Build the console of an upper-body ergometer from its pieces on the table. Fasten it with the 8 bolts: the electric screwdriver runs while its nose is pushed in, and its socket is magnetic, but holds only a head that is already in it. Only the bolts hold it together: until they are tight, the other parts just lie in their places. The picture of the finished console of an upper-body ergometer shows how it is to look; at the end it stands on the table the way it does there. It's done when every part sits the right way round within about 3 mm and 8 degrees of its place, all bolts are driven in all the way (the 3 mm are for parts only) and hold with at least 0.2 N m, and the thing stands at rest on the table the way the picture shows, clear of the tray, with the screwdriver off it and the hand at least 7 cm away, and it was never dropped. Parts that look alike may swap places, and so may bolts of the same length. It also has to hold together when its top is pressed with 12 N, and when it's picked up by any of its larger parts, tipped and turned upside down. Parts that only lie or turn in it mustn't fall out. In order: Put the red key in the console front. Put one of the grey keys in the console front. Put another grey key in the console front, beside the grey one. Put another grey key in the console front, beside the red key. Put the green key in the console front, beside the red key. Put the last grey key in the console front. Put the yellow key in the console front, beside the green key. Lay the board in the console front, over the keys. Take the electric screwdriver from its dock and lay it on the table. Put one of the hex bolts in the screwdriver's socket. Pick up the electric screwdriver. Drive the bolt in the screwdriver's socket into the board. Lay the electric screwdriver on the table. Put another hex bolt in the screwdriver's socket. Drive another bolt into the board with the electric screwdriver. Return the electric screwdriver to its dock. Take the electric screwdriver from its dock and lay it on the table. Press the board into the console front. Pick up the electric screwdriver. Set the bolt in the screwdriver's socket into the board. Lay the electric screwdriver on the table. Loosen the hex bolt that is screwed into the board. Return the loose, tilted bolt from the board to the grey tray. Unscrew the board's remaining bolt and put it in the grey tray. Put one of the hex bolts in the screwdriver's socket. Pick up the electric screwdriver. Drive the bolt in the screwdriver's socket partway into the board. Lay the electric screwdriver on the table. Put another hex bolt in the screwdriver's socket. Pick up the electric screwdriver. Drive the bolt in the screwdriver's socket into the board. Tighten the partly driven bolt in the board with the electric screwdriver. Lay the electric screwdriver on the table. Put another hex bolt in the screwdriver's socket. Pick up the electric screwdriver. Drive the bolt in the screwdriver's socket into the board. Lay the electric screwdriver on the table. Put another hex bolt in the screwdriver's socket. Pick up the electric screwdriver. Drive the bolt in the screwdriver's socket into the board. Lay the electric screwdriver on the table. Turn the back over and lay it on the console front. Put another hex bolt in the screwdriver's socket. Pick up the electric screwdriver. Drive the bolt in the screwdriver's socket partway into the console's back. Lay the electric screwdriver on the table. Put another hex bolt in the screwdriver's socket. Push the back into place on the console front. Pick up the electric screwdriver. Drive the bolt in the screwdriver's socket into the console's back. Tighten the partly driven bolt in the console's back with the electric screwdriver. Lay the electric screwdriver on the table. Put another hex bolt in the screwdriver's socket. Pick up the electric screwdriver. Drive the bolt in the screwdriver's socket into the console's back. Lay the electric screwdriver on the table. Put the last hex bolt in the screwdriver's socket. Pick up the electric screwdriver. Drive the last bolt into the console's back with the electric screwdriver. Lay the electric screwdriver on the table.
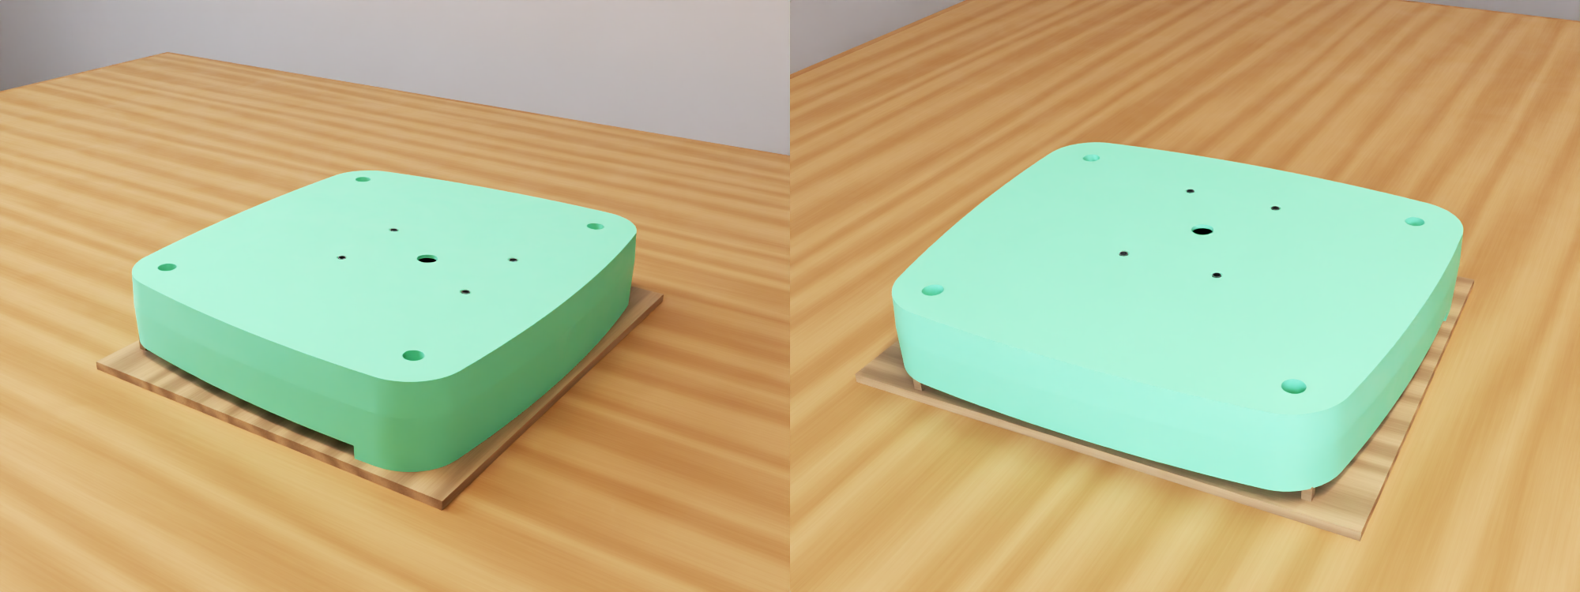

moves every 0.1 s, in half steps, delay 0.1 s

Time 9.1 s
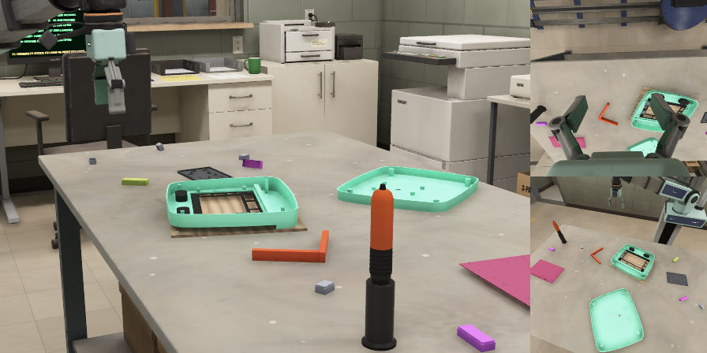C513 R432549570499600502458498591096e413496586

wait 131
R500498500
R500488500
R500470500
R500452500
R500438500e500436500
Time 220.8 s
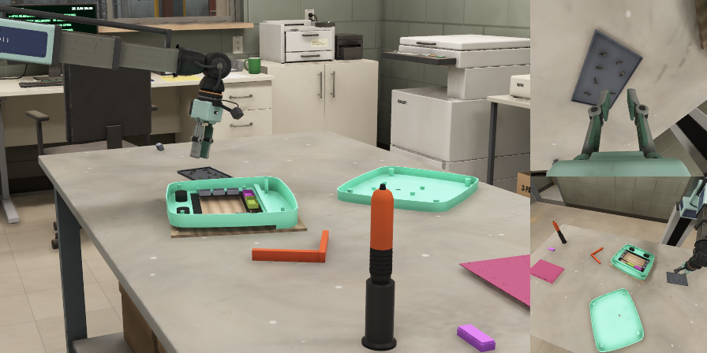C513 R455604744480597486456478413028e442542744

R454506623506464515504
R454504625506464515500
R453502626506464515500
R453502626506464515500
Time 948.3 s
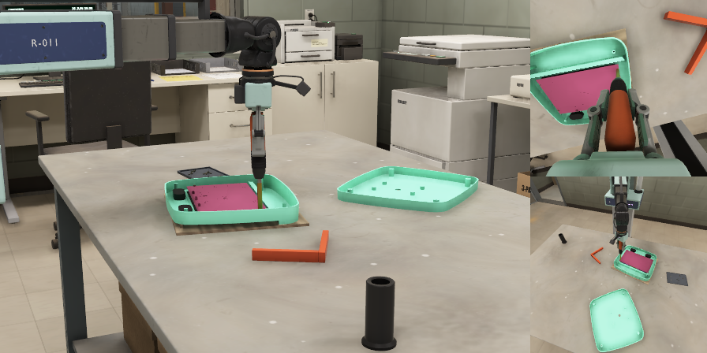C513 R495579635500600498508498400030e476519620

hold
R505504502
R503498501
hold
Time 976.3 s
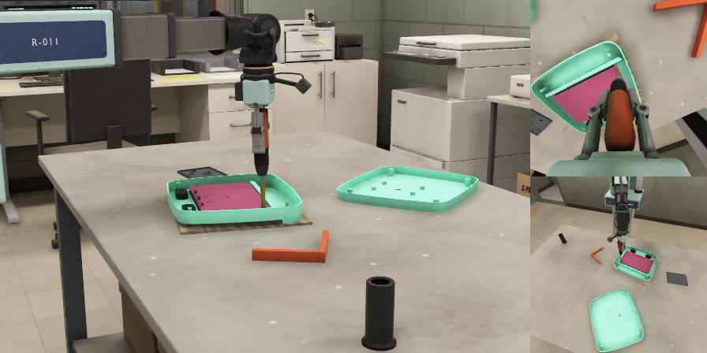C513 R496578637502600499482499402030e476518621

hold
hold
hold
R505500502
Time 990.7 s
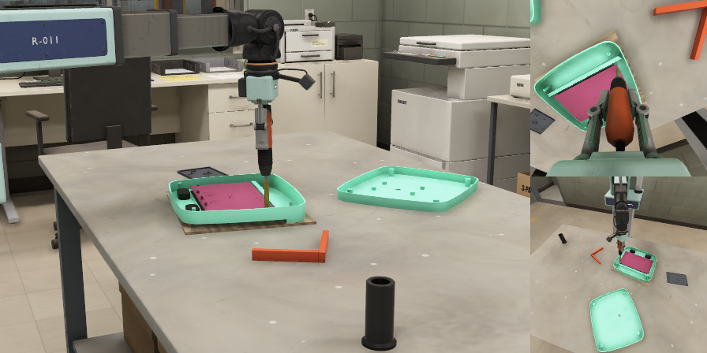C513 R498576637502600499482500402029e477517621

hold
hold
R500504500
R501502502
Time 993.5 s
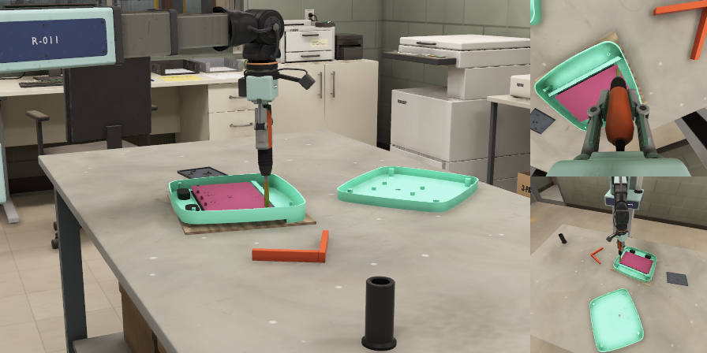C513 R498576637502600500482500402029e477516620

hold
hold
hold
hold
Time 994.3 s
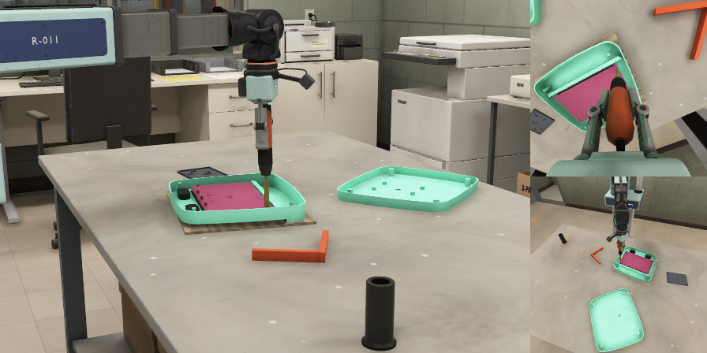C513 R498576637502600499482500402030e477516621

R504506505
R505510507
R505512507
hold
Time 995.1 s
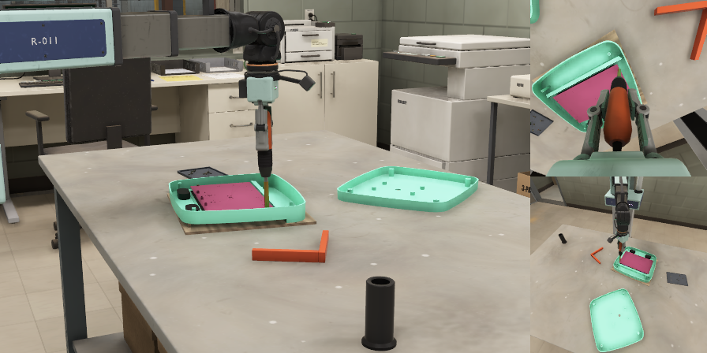C513 R498577638502600497483498402030e478517623

R497506497
hold
R498506505
R500504504
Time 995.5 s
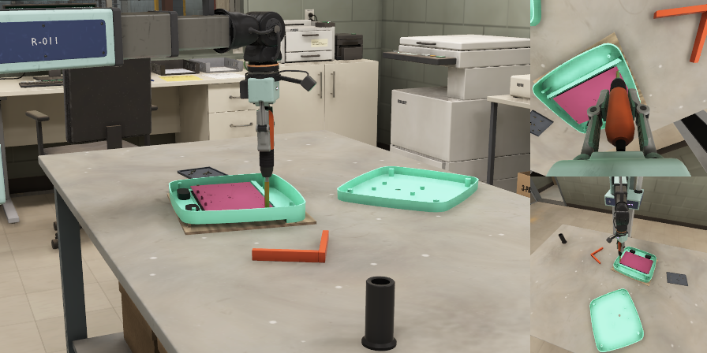C513 R499577637503600498483499401030e478518621

R501504504
hold
R501506504
R503504501
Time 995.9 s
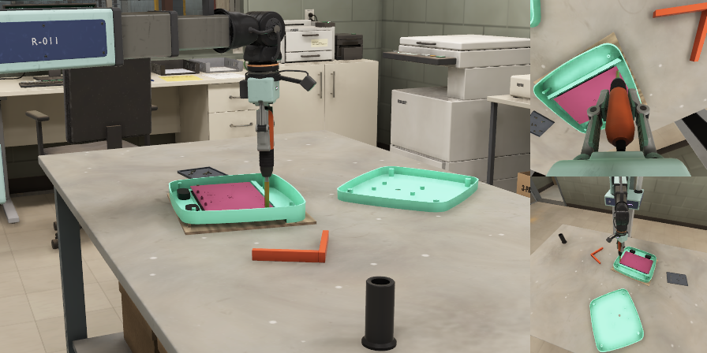C513 R499577637503600498482499402030e478517621

hold
R503504501
hold
hold
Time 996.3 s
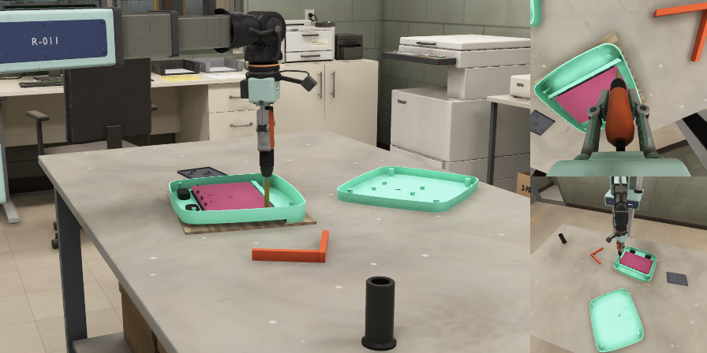C513 R499577637502600499482500402030e478517621

hold
hold
hold
hold
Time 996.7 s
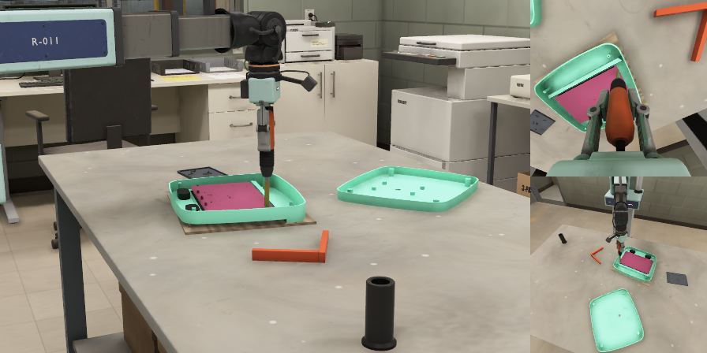C513 R499577637502600500482500402030e478517621

hold
hold
hold
hold
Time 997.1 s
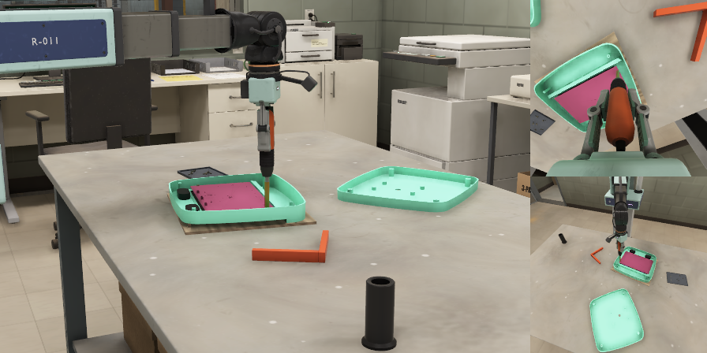C513 R499577637502600500482500402030e478517621

hold
hold
hold
hold
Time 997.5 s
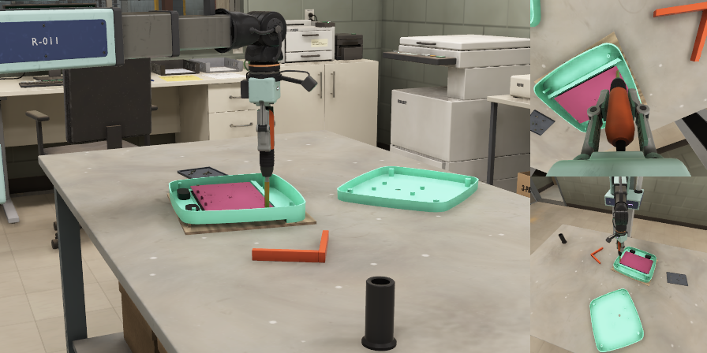C513 R499577637502600499482500402030e478517621

hold
hold
hold
hold
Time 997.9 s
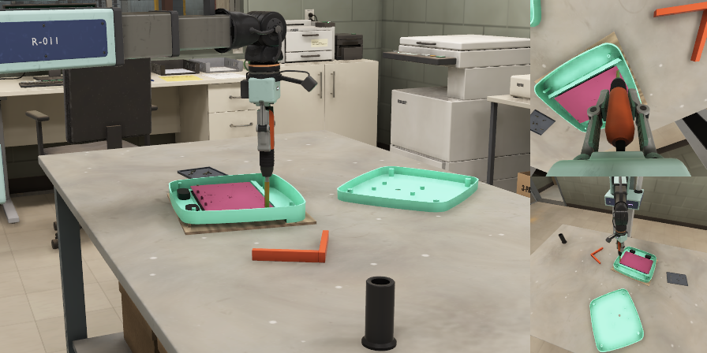C513 R499577637502600500482500402030e478517620

hold
hold
hold
hold
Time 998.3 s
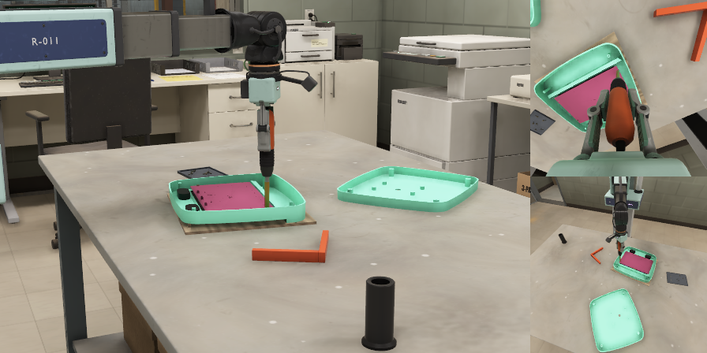C513 R499577637502600500482500402029e478517620

hold
hold
hold
R501506502
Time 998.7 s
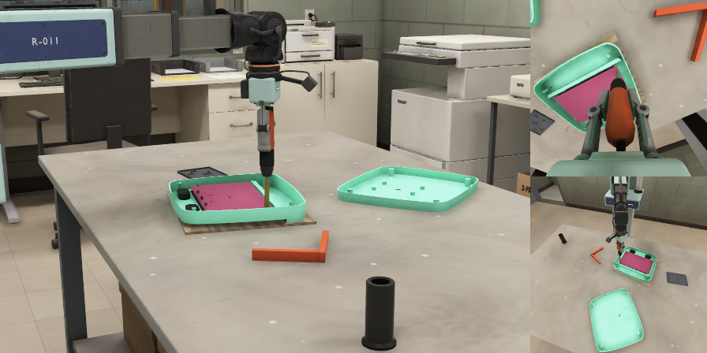C513 R499577637502600499482500402030e478517621

R500504504
R500504504
R500504504
hold
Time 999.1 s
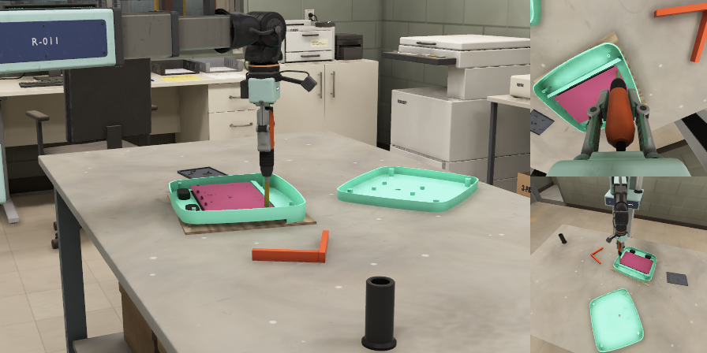C513 R499577637502600499483500402030e478517621

R500504504
hold
R500504504
hold
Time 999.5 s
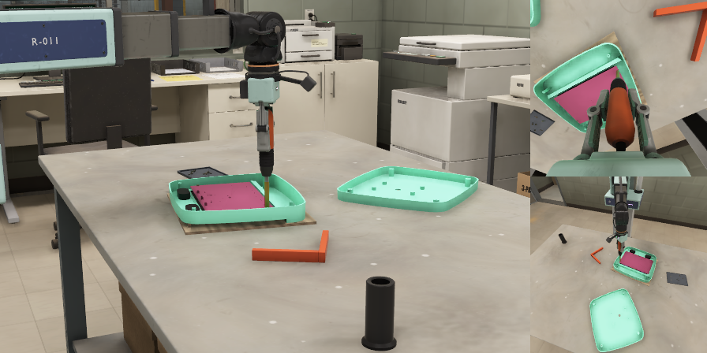C513 R499577637502600499482500402030e478517621

hold
hold
hold
hold
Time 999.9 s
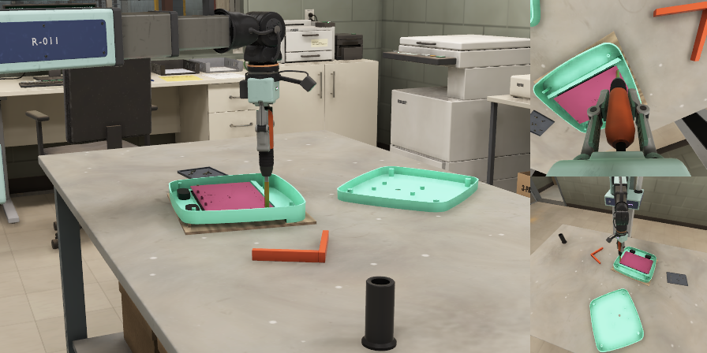C513 R499577637502600499482499402030e478517621

hold
hold
R501506504
hold
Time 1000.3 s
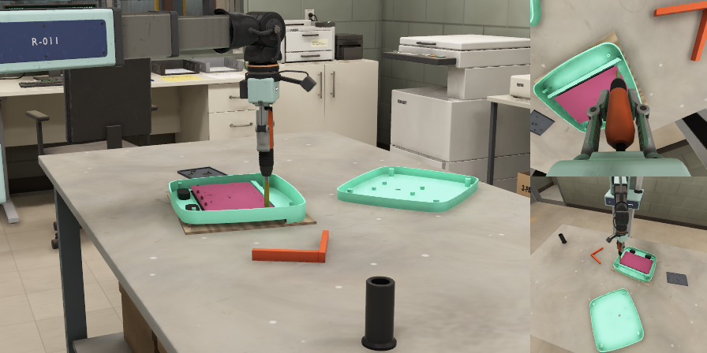C513 R499577637502600499482500402030e478517621

hold
hold
hold
hold
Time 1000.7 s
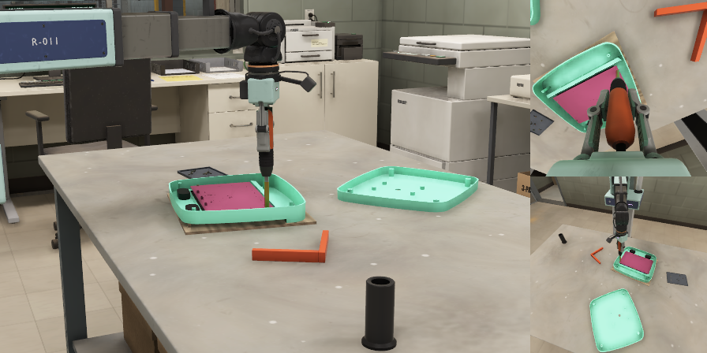C513 R499577637502600499482500402030e478518621

hold
hold
hold
hold
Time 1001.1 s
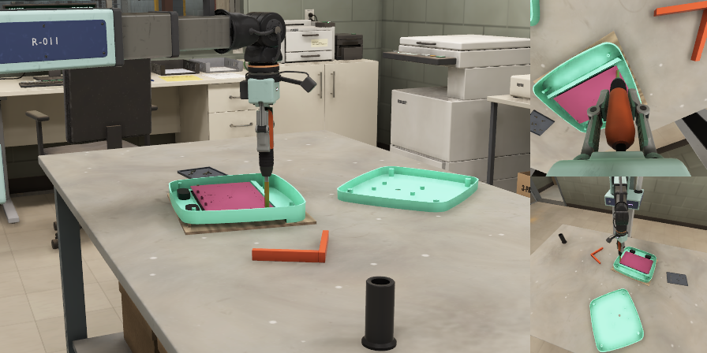C513 R499577637502600499482499402030e478518621

hold
hold
hold
hold
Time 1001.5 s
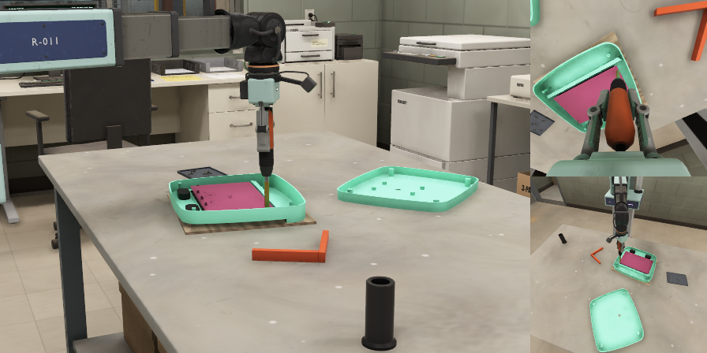C513 R499577637502600499482499402030e478518621

hold
hold
hold
R500504504
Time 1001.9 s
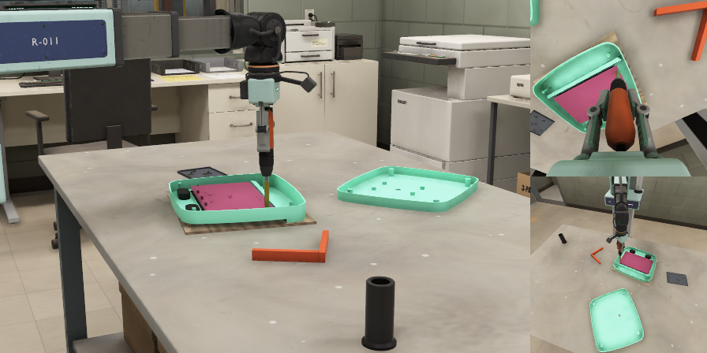C513 R499577637502600499482499402030e478518621

hold
hold
R500502504
hold
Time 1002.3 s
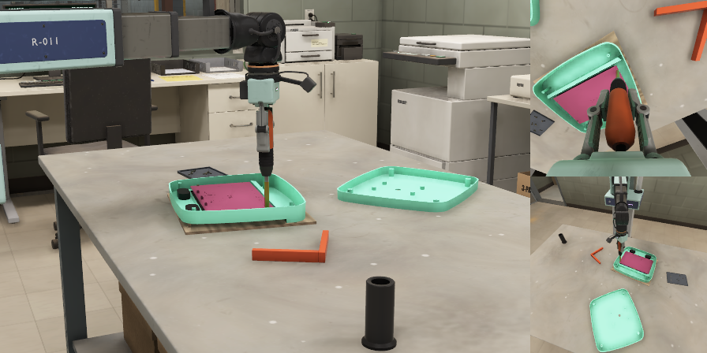C513 R499577637502600499482499402030e478518621

R500504506
hold
hold
hold
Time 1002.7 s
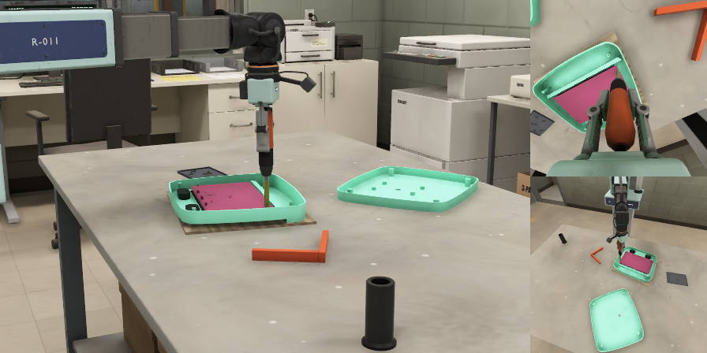C513 R499577637502600499482499402030e478518621

hold
R501504504
hold
hold
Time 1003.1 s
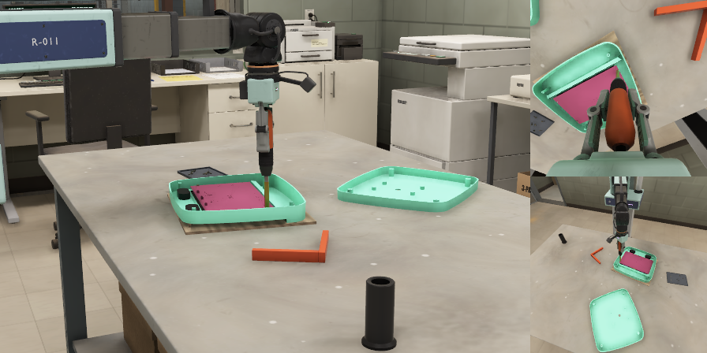C513 R499577637502600499482499402030e478518622

hold
hold
hold
hold
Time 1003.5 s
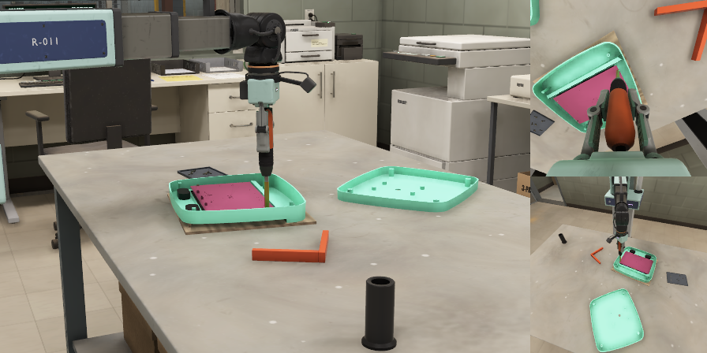C513 R499577637502600499482499402030e478518621

hold
hold
R501504504
hold
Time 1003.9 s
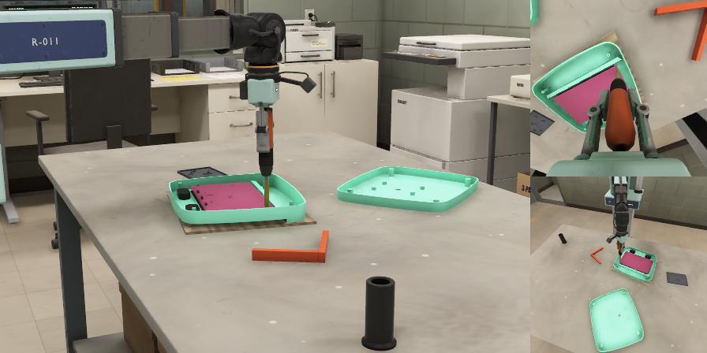C513 R499577637502600499482499402030e478518621

hold
hold
hold
hold
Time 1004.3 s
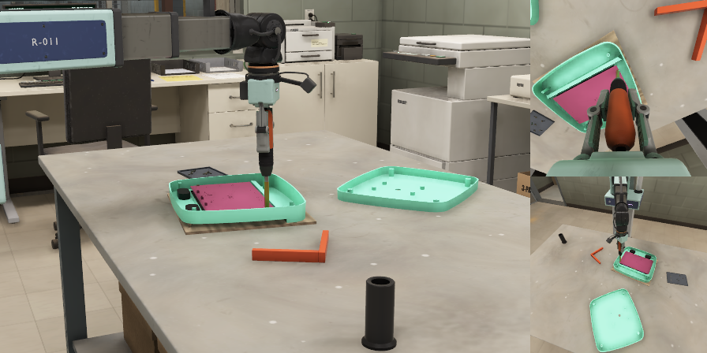C513 R499577637502600499482499402030e478518621

hold
hold
hold
hold
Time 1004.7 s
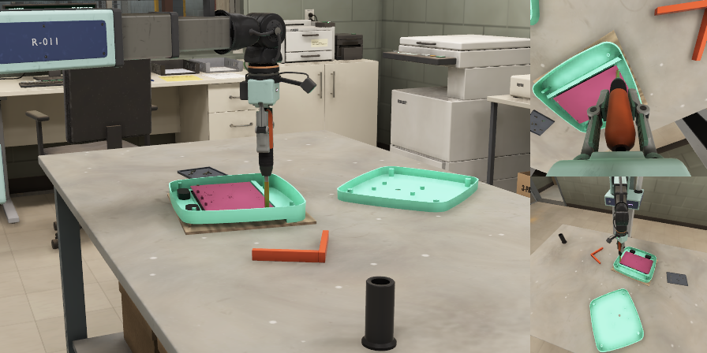C513 R499577637502600499482499402030e478518621

hold
hold
hold
hold
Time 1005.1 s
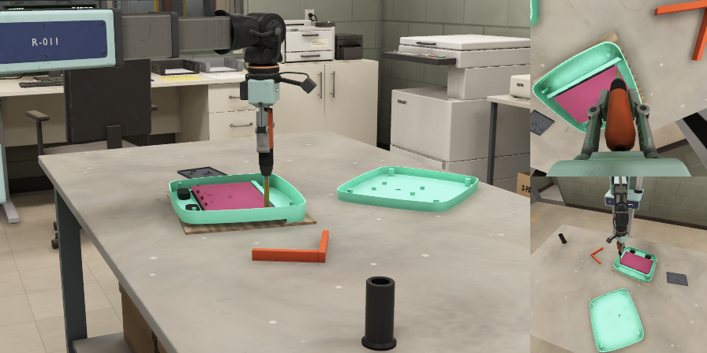C513 R499577637502600499482499402030e478518621

hold
R500504504
R500506504
R501504504
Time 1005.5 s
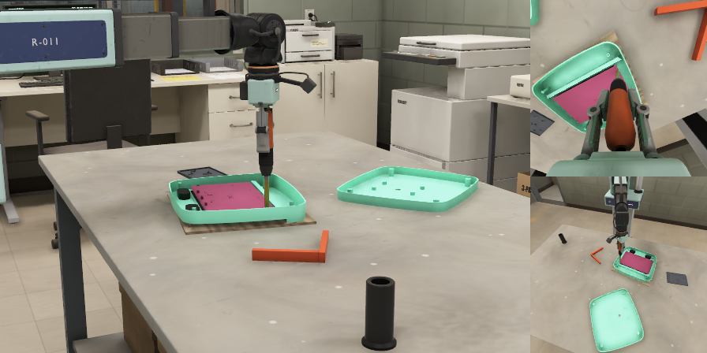C513 R499577637502600499482499402030e478518621

R502502506
hold
R501504504
hold
